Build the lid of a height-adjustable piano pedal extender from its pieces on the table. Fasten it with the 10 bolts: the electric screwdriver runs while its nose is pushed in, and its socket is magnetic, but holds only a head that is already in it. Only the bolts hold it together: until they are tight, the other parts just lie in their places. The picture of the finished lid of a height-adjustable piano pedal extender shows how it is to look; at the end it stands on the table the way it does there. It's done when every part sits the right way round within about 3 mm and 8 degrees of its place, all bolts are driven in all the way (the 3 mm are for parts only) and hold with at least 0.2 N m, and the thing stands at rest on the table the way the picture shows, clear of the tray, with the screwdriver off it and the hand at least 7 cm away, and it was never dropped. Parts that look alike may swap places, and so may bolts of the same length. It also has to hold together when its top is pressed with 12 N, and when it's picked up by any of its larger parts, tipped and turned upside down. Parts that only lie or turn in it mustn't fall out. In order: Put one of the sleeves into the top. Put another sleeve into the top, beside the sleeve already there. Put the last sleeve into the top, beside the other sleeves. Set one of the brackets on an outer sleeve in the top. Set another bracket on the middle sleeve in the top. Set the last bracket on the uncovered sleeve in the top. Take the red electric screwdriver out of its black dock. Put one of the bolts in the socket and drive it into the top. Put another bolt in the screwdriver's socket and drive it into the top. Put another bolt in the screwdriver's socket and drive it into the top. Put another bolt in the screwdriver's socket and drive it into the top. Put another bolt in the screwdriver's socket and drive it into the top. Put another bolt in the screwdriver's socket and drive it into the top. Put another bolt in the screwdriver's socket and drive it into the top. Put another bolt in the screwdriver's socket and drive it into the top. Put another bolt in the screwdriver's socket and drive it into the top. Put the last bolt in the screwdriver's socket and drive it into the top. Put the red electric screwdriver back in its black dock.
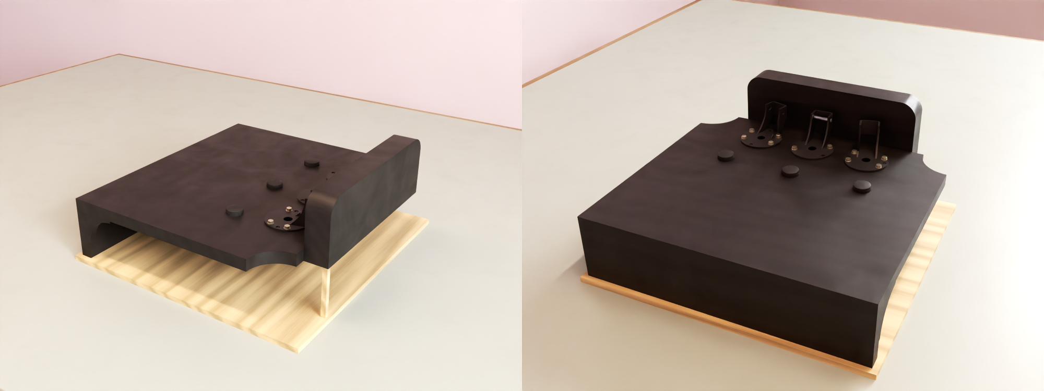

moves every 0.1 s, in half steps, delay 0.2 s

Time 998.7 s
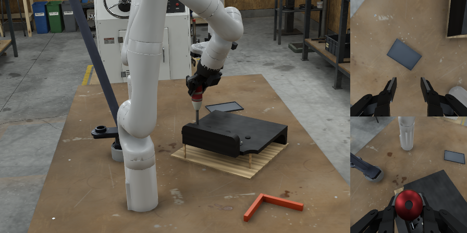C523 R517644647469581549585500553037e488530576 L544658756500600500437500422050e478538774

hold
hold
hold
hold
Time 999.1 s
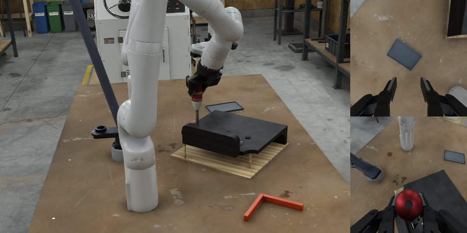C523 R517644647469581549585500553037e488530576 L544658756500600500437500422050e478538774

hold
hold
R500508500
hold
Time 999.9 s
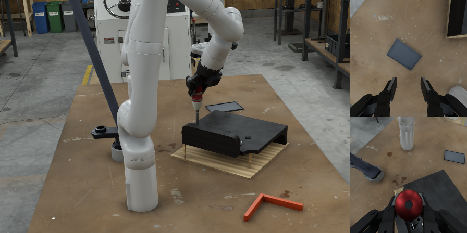C523 R517644647469581549585501553037e488530576 L544658756500600500437500422050e478538774

R499506502
R497508501
hold
R497508501
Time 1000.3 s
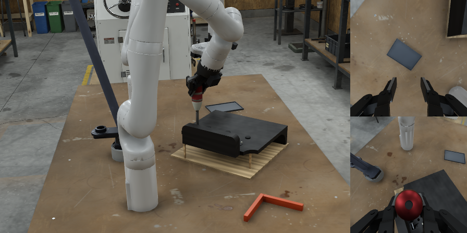C523 R517644647469582549585501553037e488530576 L544658756500600500437500422050e478538774

hold
R499508502
hold
hold
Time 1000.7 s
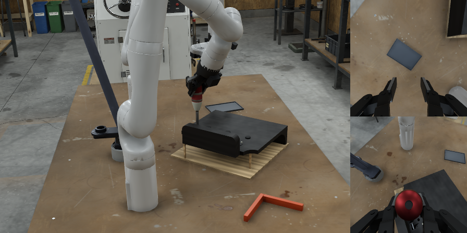C523 R516645647469582549585500553037e488530576 L544658756500600500437500422050e478538774

hold
hold
hold
hold
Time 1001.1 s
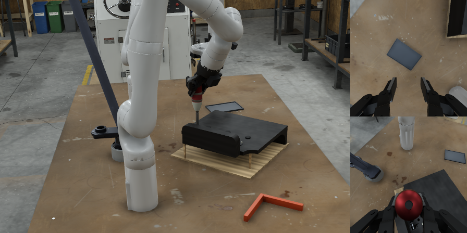C523 R516645647469582549585501553037e489530576 L544658756500600500437500422050e478538774

hold
hold
hold
R498508499
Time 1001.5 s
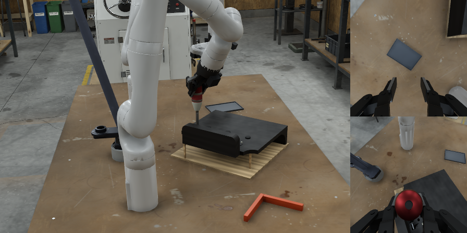C523 R516645647469582549585501553037e489530576 L544658756500600500437500422050e478538774

R500508500
hold
hold
hold
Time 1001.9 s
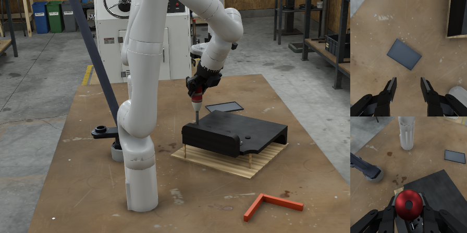C523 R516645647469582549585500553037e489530576 L544658756500600500437500422050e478538774

R497508501
hold
R498508499
hold
R500508500
hold
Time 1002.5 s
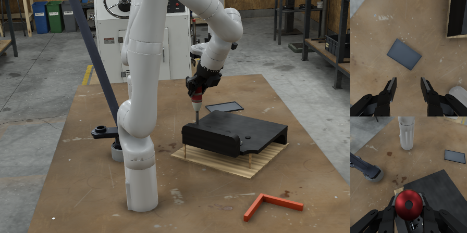C523 R516645647469582549585500553037e488530576 L544658756500600500437500422050e478538774

hold
hold
hold
R498506499
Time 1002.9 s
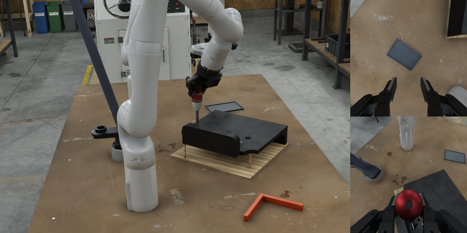C523 R516645647469582549585500553037e489530576 L544658756500600500437500422050e478538774

R498502499
R497498501
R497492501
R498486499
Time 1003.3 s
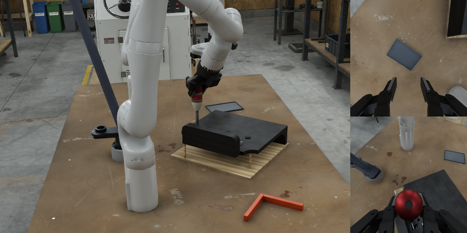C523 R516645647469581549585500553037e488530576 L544658756500600500437500422050e478538774

R498482499
R500474500
R503478499
R502482501
